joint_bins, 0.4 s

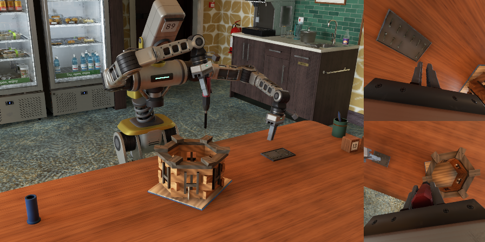R joints 116 10 -81 92 -77 91 -127, 401 59 386, 24 16 -96, 53 -85 -1, 30. L joints 63 76 -73 86 96 -80 30, 415 435 105, -2 -21 -98, 38 -91 19, 12. Torso joints 397. Base. Camera 1688 -857 827, -80 49 -34, 52 85 1

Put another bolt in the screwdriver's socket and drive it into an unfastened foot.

128 128 128 128 128 128 128 0 113 129 120 114 98 150 45 27 128 128 128 128
